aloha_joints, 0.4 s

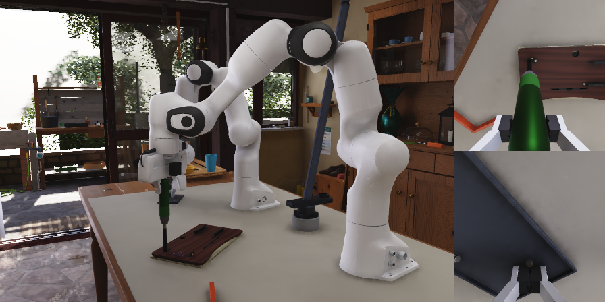R joints -43 22 -4 153 15 6 99, 316 -667 16, 0 -1 -100, 33 -94 1, 2. L joints 16 15 19 119 -5 46 -15, 548 27 219, 2 -4 -100, -79 -61 0, 33. Camera 863 1145 487, -42 -90 -14, -90 43 -1
[0.283, 0.254, 0.324, 2.070, -0.089, 0.794, -0.261, 0.41, -0.745, 0.382, -0.071, 2.665, 0.268, 0.099, 1.729, 0.02]

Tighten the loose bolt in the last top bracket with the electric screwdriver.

[0.283, 0.253, 0.323, 2.071, -0.091, 0.793, -0.260, 0.00, -0.745, 0.382, -0.071, 2.665, 0.268, 0.100, 1.729, 0.00]
